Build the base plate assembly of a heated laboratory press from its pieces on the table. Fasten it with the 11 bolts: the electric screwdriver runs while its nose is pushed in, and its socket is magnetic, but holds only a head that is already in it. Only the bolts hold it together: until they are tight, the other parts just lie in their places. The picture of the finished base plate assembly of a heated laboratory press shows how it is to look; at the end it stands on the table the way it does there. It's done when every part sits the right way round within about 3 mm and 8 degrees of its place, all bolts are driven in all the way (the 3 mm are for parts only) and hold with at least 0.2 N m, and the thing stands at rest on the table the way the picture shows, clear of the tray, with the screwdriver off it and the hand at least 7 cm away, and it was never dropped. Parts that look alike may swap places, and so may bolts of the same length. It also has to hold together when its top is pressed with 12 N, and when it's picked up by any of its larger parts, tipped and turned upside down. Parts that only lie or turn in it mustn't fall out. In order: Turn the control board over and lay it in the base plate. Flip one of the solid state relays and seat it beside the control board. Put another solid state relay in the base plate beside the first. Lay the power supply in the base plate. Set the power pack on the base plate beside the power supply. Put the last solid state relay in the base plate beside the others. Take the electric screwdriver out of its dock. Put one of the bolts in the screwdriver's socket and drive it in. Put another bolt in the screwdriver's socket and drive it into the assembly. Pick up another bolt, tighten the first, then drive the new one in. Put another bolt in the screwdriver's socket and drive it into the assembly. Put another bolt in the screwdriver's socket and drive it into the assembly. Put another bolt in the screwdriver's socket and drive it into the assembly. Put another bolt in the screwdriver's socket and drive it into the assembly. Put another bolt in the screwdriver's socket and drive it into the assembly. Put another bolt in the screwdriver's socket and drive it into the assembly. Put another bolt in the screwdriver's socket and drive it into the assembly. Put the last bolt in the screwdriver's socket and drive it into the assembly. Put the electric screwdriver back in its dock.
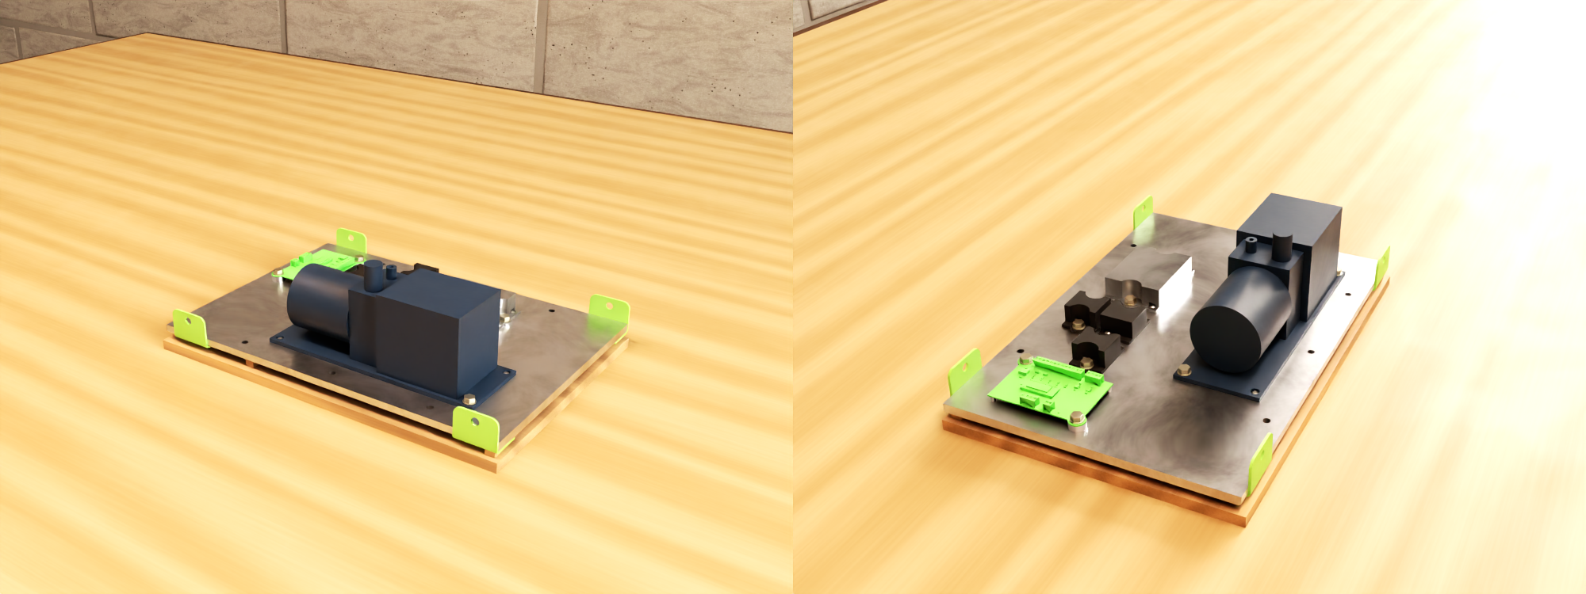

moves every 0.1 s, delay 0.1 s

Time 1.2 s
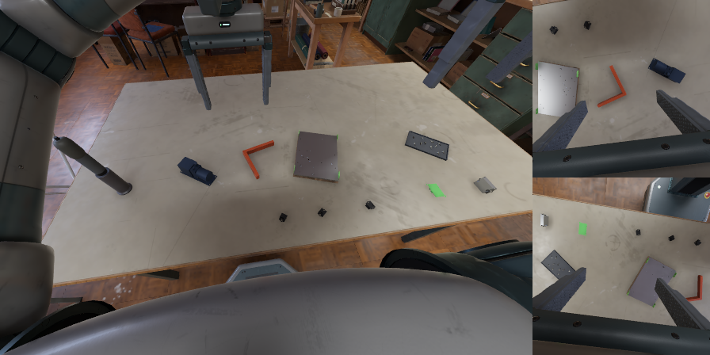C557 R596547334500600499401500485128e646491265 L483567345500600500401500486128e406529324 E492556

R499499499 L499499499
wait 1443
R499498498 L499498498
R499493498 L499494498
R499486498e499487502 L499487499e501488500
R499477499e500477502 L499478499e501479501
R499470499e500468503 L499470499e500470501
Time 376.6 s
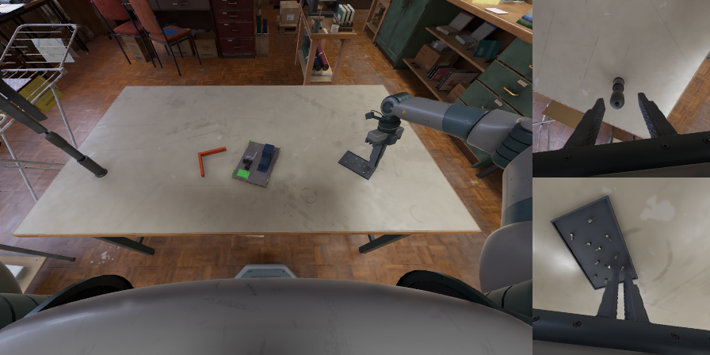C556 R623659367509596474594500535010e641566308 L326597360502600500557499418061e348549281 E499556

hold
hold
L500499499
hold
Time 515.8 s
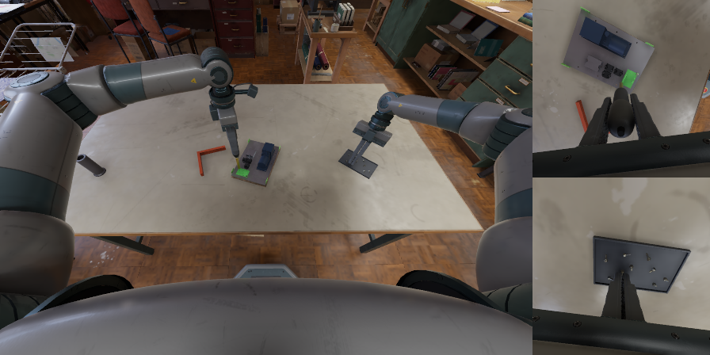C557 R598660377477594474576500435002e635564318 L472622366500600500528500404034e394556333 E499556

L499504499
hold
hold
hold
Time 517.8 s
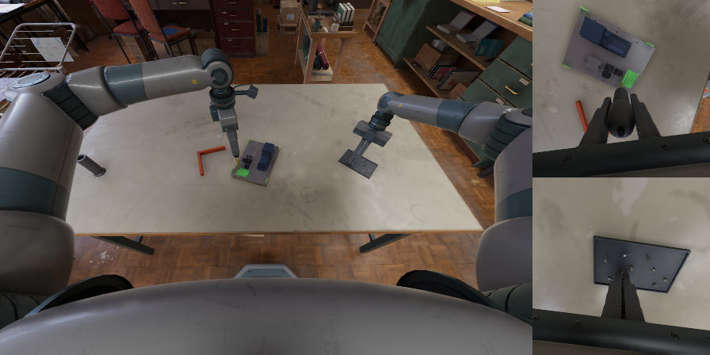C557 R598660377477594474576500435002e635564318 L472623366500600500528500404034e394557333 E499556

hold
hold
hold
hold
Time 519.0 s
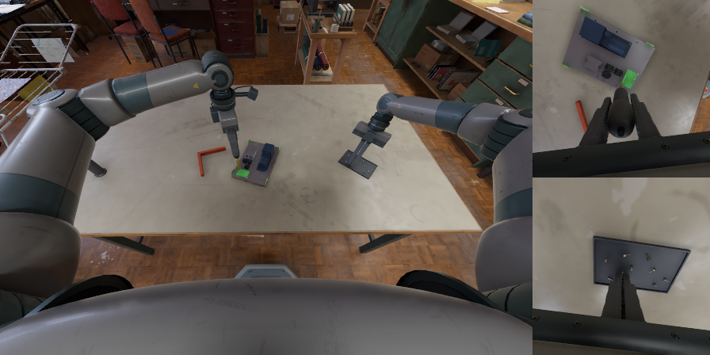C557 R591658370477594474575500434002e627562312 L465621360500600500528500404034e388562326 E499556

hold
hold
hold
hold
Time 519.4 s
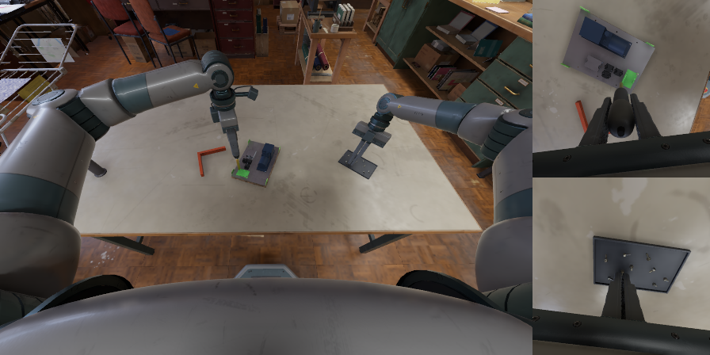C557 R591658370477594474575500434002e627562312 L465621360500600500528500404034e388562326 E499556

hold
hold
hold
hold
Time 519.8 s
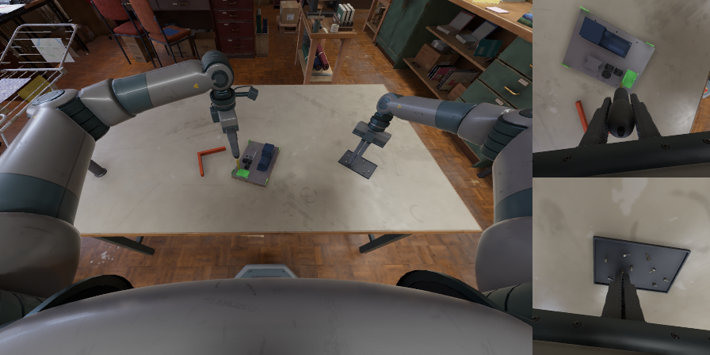C557 R591658370477594474575500434002e627562312 L465621360500600500528500404034e388562326 E499556

hold
hold
hold
L499498499
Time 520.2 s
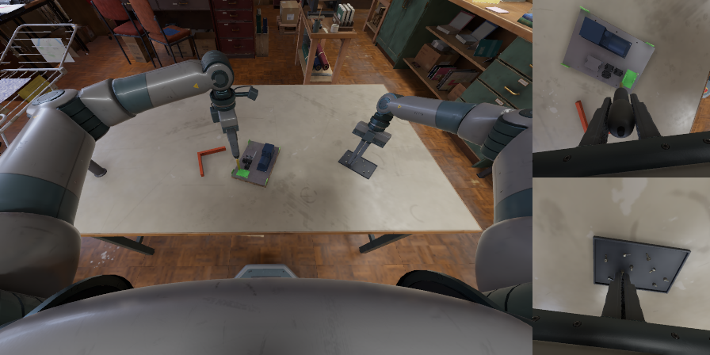C557 R591658370477594474575500434002e627562312 L465621360500600500528500404034e388562326 E499556

L500492498
L503483495
L507477489
L514476480
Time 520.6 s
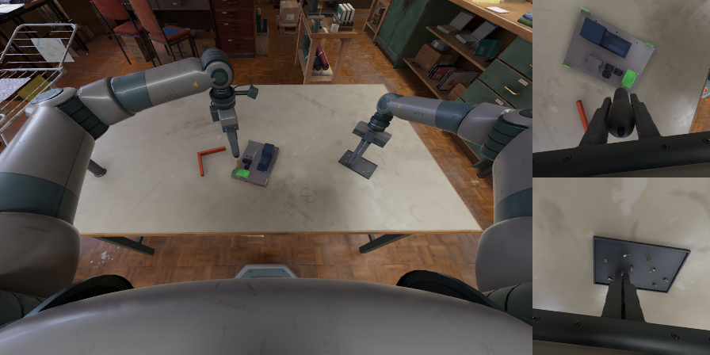C557 R602661375477594474575500434002e637565316 L476622365499600500528500404034e398564332 E499556

R499500498501500500500 L521485471
L521497471
L517504478
L509506488
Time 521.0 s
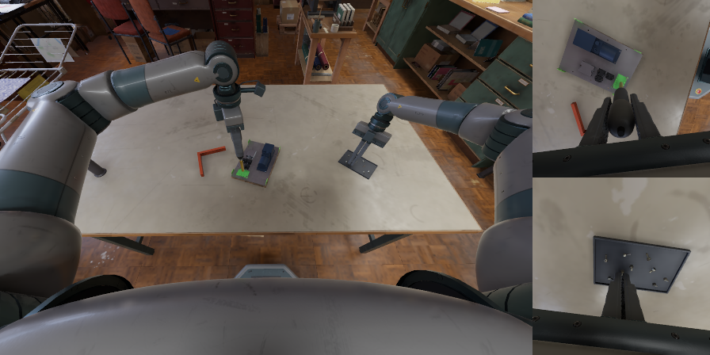C557 R602661375477594475575500434002e638565316 L482617357500600500527500404034e402562334 E499556

hold
L500502498
hold
L499501499
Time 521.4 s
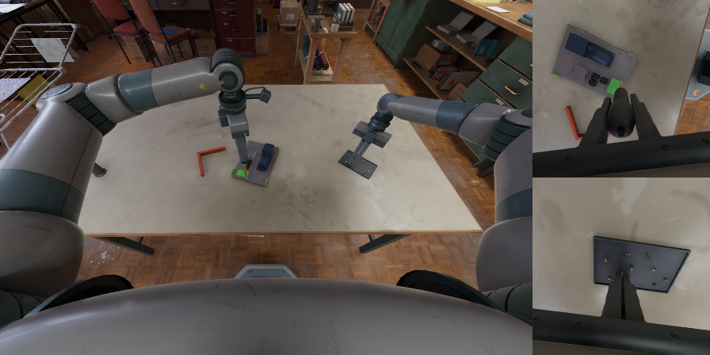C557 R602661375477594474575500434002e638565316 L484619354500600500527500404034e403563334 E499556

hold
L499500499
L499500499
hold
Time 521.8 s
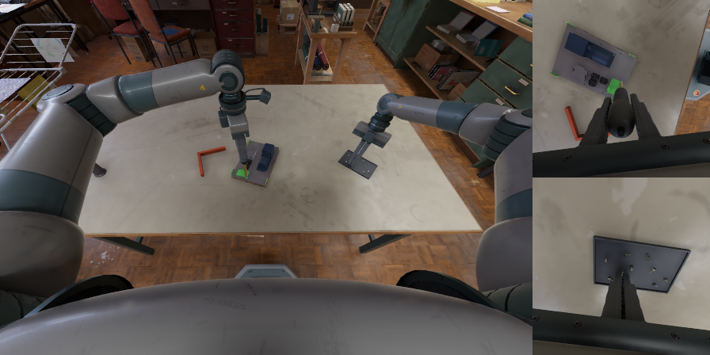C557 R602661375477594475575500434002e638565316 L484619355500600500527500404034e403563334 E499556

hold
hold
hold
hold
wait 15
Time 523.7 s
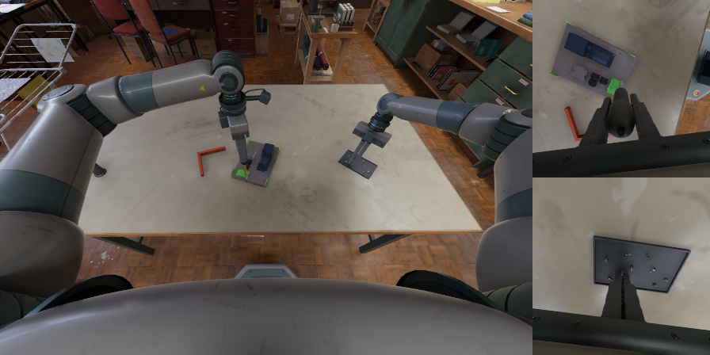C557 R602661375477594475575500434002e638565316 L484620355500600500527500404034e403564334 E499556

hold
hold
hold
hold
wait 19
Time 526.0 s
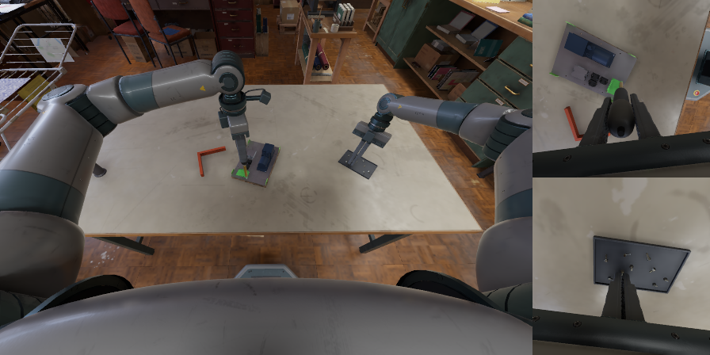C557 R602661375477594475575500434002e638565316 L484620355500600500527500404034e403564334 E499556

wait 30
L499499499
L499500498
L499501498
L499501498
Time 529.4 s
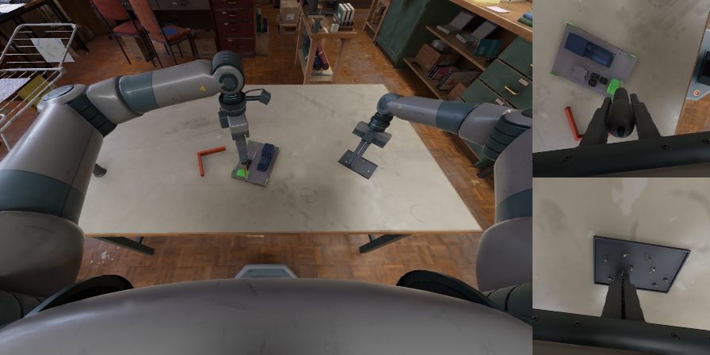C557 R602661375477594475575500434002e638565316 L484620355500600500527500404034e403564334 E499556

L499501499
L499501499
hold
L500500499
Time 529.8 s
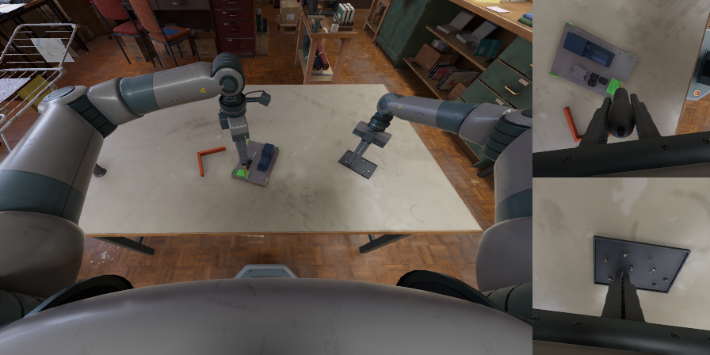C557 R602661375477594475575500434002e638565316 L484621354500600500527500404034e403564334 E499556

hold
hold
hold
hold
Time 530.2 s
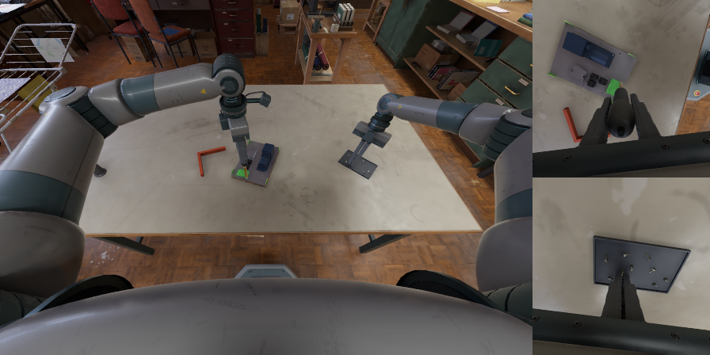C557 R602661375477594475575500434002e638565316 L484621354500600500527500404034e403565334 E499556

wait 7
L499498499
hold
hold
hold
hold
hold
hold
L499499499
L498500499
L499500499
L501499498
L501498499
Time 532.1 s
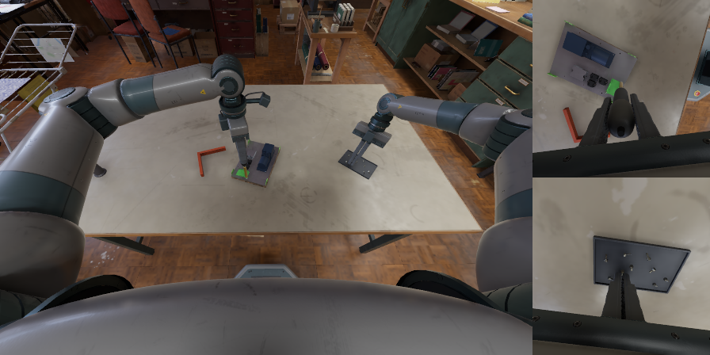C557 R602661375477594475575500434002e638565316 L484622354500600500528500404034e403565334 E499556

L500498500
hold
L499499499
L499499498
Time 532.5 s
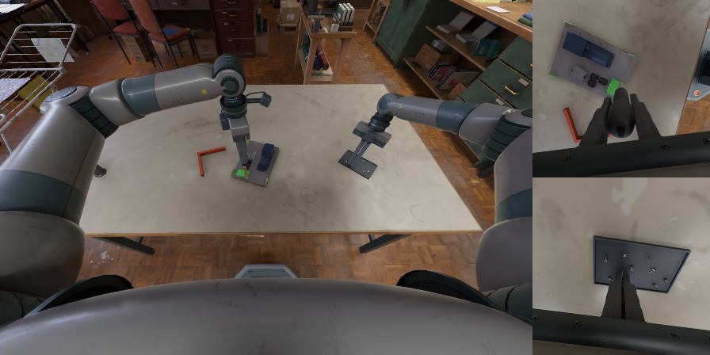C557 R602661375477594475575500434002e638565316 L484622355500600500527500404034e403565334 E499556

hold
hold
hold
hold
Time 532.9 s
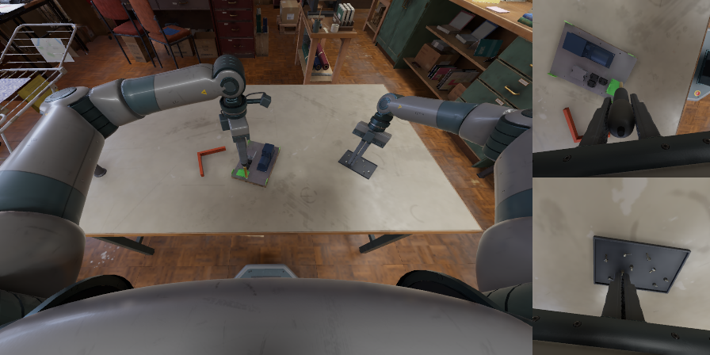C557 R602661375477594475575500434002e638565316 L484622354500600500527500404034e403565334 E499556

hold
hold
hold
hold
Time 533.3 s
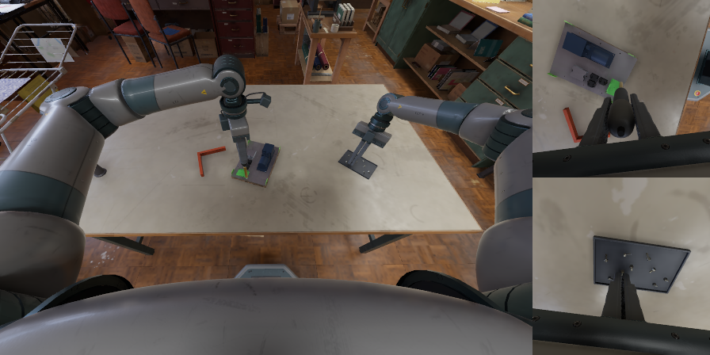C557 R602661375477594475575500434002e638565316 L484622354500600500527500404034e403565334 E499556

hold
hold
L499498499
hold
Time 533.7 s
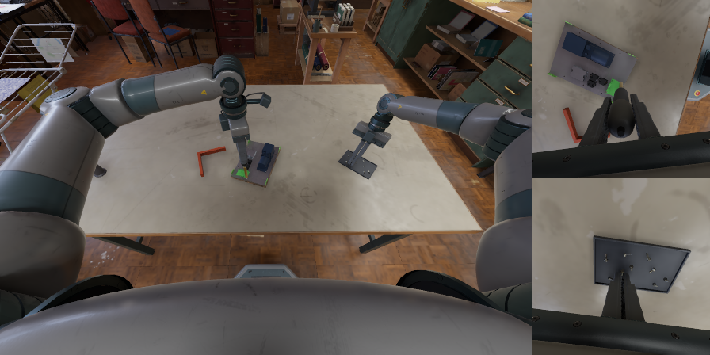C557 R602661375477594475575500434002e638565316 L484622354500600500527500404034e403565334 E499556

hold
hold
hold
hold
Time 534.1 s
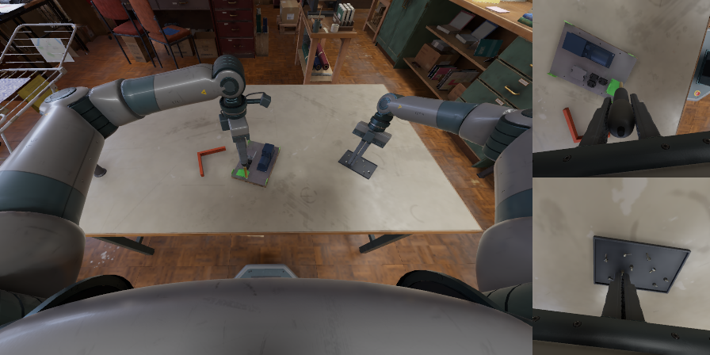C557 R602661375477594475575500434002e638565316 L484622354500600500527500404034e403565334 E499556

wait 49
L499499499
L499502499
L499504499
L499505499
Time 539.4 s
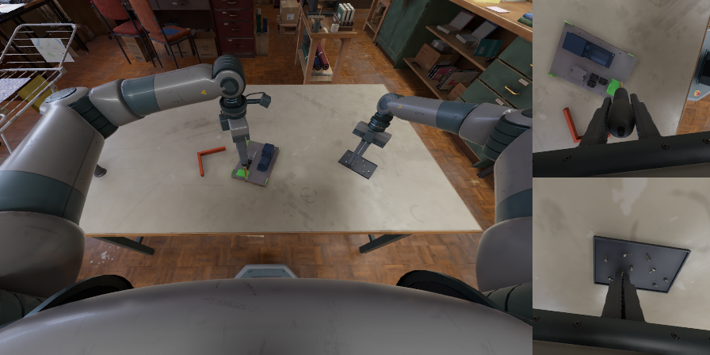C557 R602661375477594475575500434002e638565316 L484622354500600500527500404034e403565334 E499556

L499506499
hold
hold
hold
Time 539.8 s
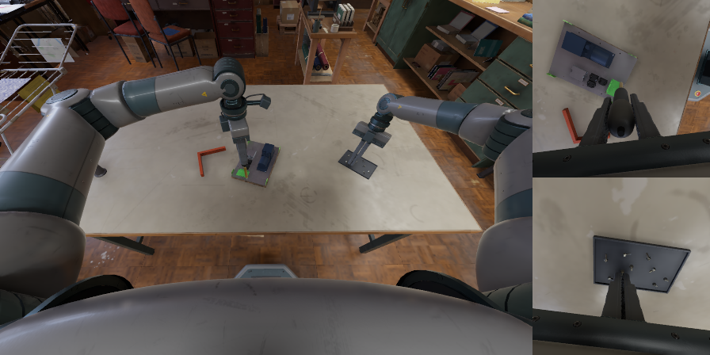C557 R591658370477594475576501434002e627562312 L474620349500600500528500404034e392563328 E499556

hold
L499504499
hold
hold
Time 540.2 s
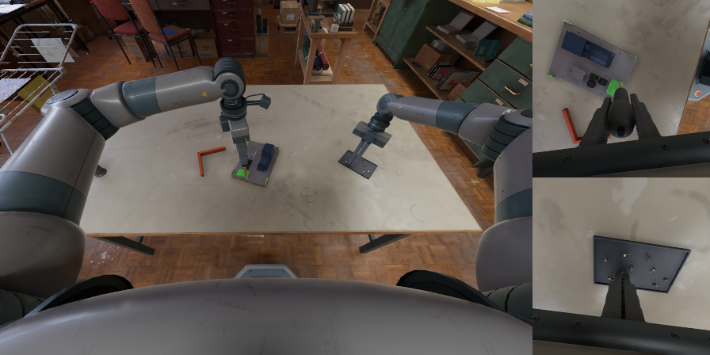C557 R591658370477594475576501434002e627562312 L474620349500600500528500404034e392563328 E499556

hold
hold
L499504499
hold
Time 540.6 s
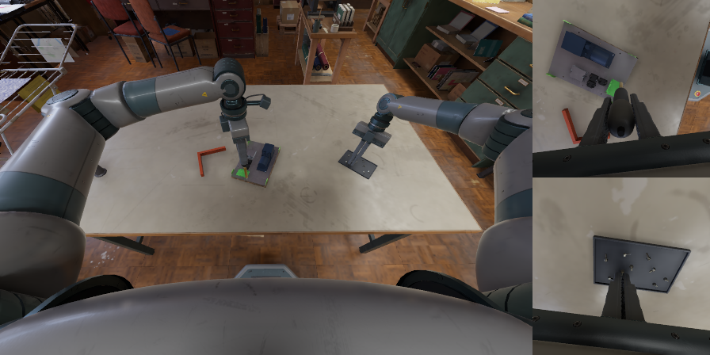C557 R591658370477594475576501434002e627562312 L474621349500600500528500404034e392563328 E499556

hold
hold
hold
hold
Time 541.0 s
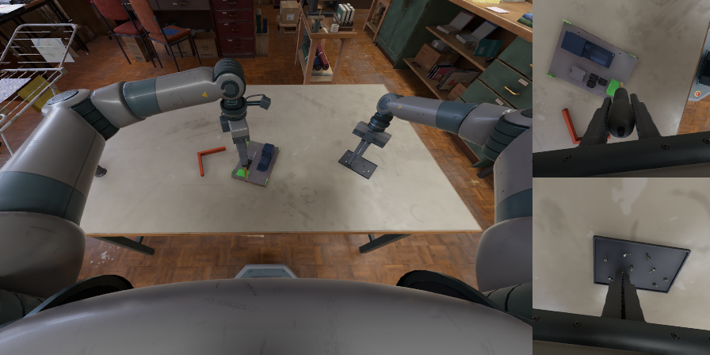C557 R591658370477594475576501434002e627562312 L474621349500600500528500404034e392563328 E499556

L499504499
hold
hold
hold
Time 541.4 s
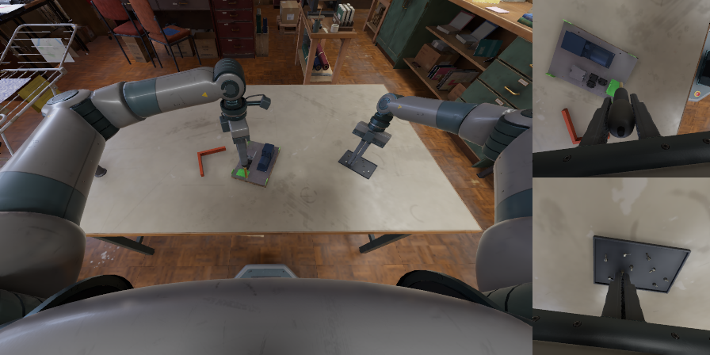C557 R591658370477594475576501434002e627562312 L474621350500600500529500404034e392563328 E499556

hold
L499504498
hold
hold
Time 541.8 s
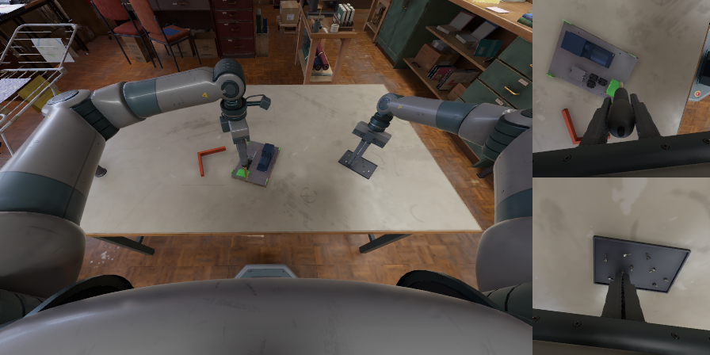C557 R591658370477594475576500434002e627562312 L474621349500600500528500404034e392563328 E499556

hold
L499504499
hold
hold
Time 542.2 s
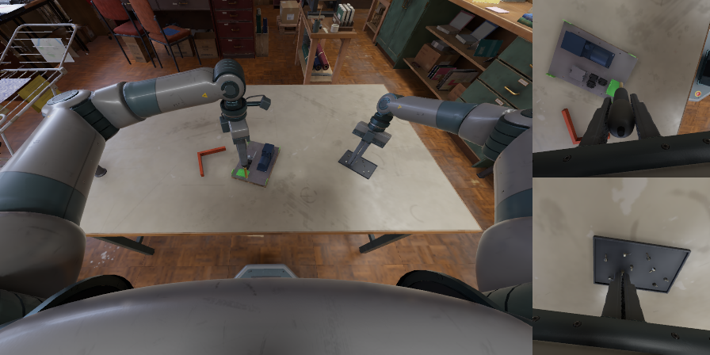C557 R591658370477594475576501434002e627562312 L474621349500600500528500404034e392563328 E499556

hold
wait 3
Le503517498
hold
hold
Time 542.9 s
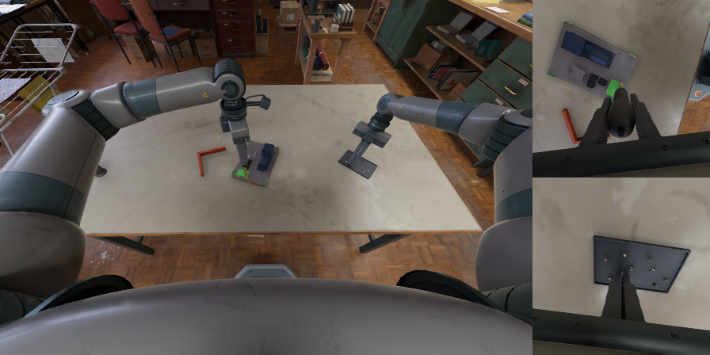C557 R591658370477594475576501434002e627562312 L474621350500600500528500404034e392564328 E499556

hold
hold
hold
hold
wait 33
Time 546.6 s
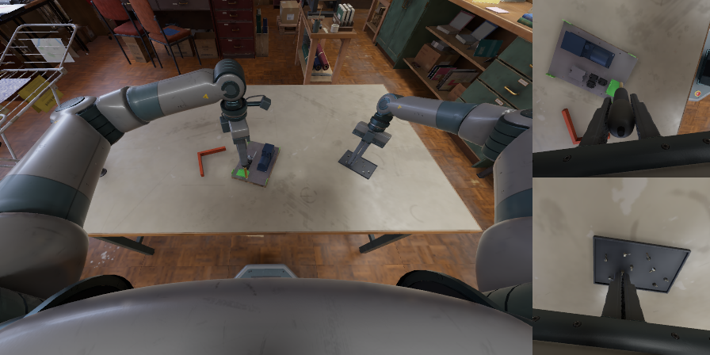C557 R591658370477594475576501434002e627562312 L474621349500600500528500404034e393567328 E499556

hold
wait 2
R499499499500500500490
R499492499 L499501499e499498500
R499483498500499501500 L499497499e499491501
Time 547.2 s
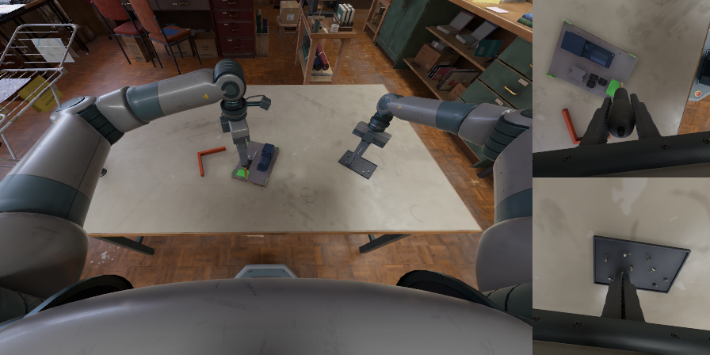C557 R591658370477594475576501434002e627562312 L474621349500600500528500404034e393567328 E499556

R495473498502495503500 L500491498e498482503
R490469497505490506500 L500485498
R485472497507486509500 L500477498
R482477497508483511500 L499467499
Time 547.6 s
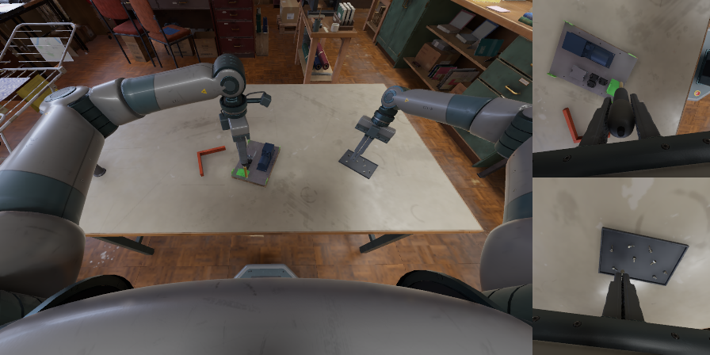C557 R597654377475594476580506441001e639563317 L482622356500600500529500404034e401566334 E499556

R481484497509483512500 L499462499e501473503
R479490496509482512500 L499460500e501461503
R480494496510482512500e504503494 L503458501
R480495496511482511500 L508459502500499500500
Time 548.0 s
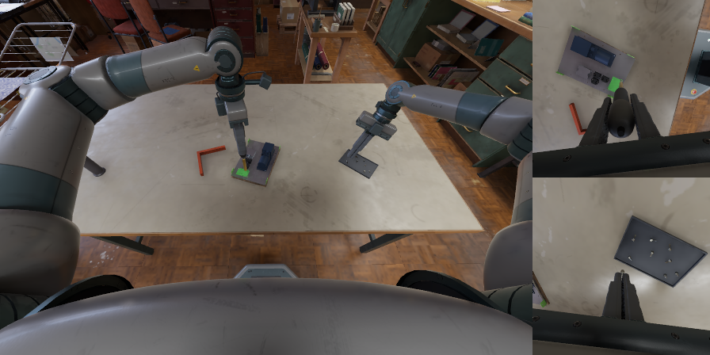C557 R592649376468593479588520457001e642561314 L482611356500600500529500404034e401557335 E499556

R480496497511483511500 L518465503500497500500
R480498496511483511500 L526475504500495500500
R481498497512483511500 L534484506500494500500
R481497497512483511500 L539490507501494499500
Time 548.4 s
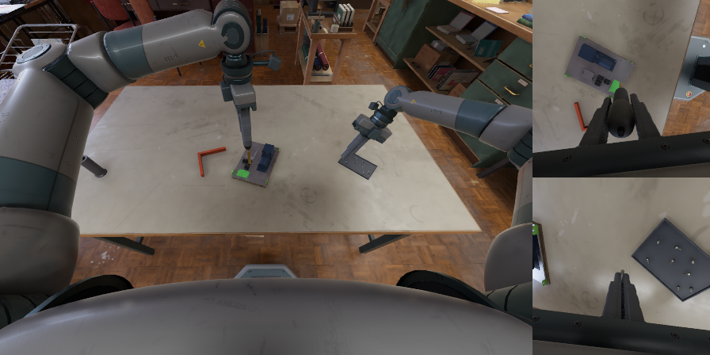C556 R587648373459590484591538481001e646563308 L491599356500600499531499405034e408547337 E499556

R481496497513483510500 L540493508501494499500
R480496496513483510500 L539495507501494499500
R480496496514483510500 L539495507500493500500
R480496497514484510500 L539496507500493500500
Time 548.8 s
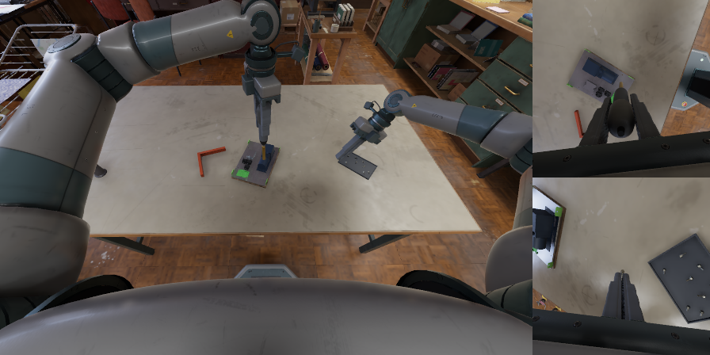C557 R581647372452587488587549506001e647565305 L504597359500600499538499407034e421544341 E499556

R481497497514484510500 L540495507501493500500
R481496497514484509500 L540495507501494499500
R481497496515484509500 L540494507501494499500
R481496496515485509500 L540494507501494499500
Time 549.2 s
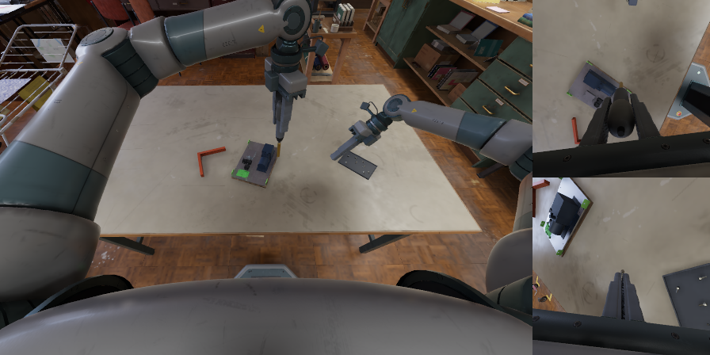C557 R575647371444582492577556530001e649568303 L518596362500600499545499411034e435543343 E499556

R481497495516485509500 L540494507501493499500
R482496496516485508500 L539494507501493499500
R481497496516485508500 L536494507501494500500
R481496497516486508500 L532495507501495500500
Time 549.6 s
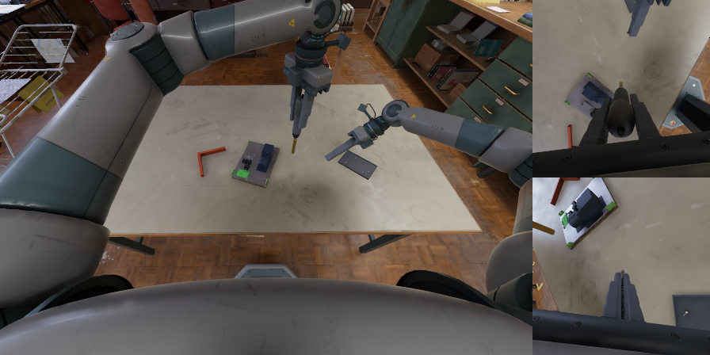C557 R569646370437578496564555553001e650571300 L532595365500600499552499414034e449541343 E499556

R480496497517486508500 L527495506501495500500
R481495497518486508500 L523496504501496499500
R480495496518486507500 L516496503500497499500
R480495495518486507500 L511497501
